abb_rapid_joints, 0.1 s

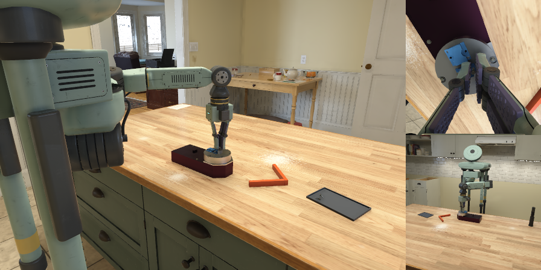R joints -61 100 88 98 80 91 -105, 735 102 865, 0 0 -100, 92 -39 0, 6. Torso joints 619. Base. Camera 0 -513 1222, 69 65 -32, 69 -73 -1
MoveAbsJ [-61.1,100.1,87.9,98.2,79.8,90.7,-104.5], vmax, fine, tool0;
g_MoveTo 6.1;
Set_torso [618.6];
Set_base [0.0,0.0,0.0];

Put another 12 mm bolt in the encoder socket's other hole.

MoveAbsJ [-61.0,100.4,87.6,98.1,79.4,91.0,-104.5], vmax, fine, tool0;
g_MoveTo 0.5;
Set_base [0.0,0.3,0.0];
